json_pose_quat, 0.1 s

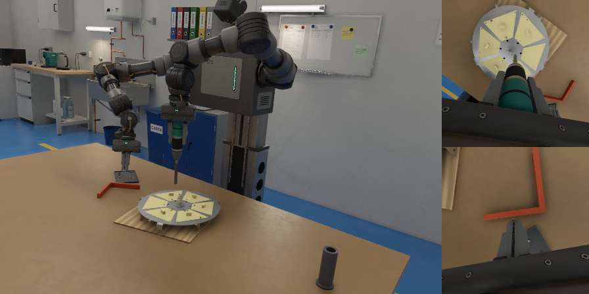R 463 -219 836, 31 27 -91, 63 -78 -2, 2. L 511 127 1043, 0 0 -100, 58 -81 0, 36. Base. Camera 1362 953 1353, -77 -58 -26, -61 79 7
{"right": {"position": [0.463, -0.219, 0.836], "rotation": [0.078, -0.922, -0.325, -0.194], "gripper": 0.002}, "left": {"position": [0.511, 0.127, 1.043], "rotation": [0.001, -0.952, -0.305, -0.002], "gripper": 0.036}, "base": [0.000, 0.000, 0.000]}

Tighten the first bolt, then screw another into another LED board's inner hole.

{"right": {"position": [0.488, -0.171, 0.845], "rotation": [0.164, -0.844, -0.398, -0.321], "gripper": 0.000}, "left": {"position": [0.507, 0.074, 1.060], "rotation": [-0.001, -0.973, -0.229, -0.006], "gripper": 0.000}}
